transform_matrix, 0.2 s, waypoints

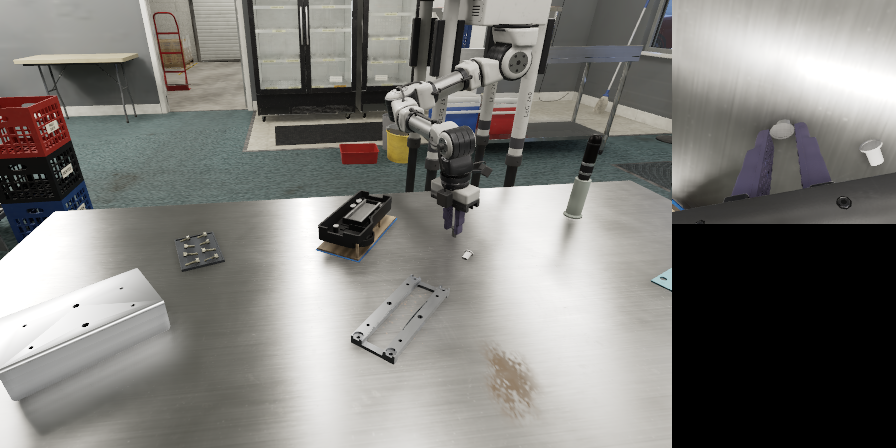R 645 -283 32, -6 12 -99, 89 47 0, 22. Base. Camera 1502 -672 520, -88 10 -47, 11 99 -1
matrix: -0.461 0.885 -0.064 0.645 0.877 0.465 0.120 -0.283 0.136 0.000 -0.991 0.032; gripper: 0.022
base: 0.000 0.000 0.000

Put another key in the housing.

matrix: -0.414 0.908 -0.057 0.644 0.900 0.418 0.123 -0.289 0.136 0.000 -0.991 0.055; gripper: 0.019
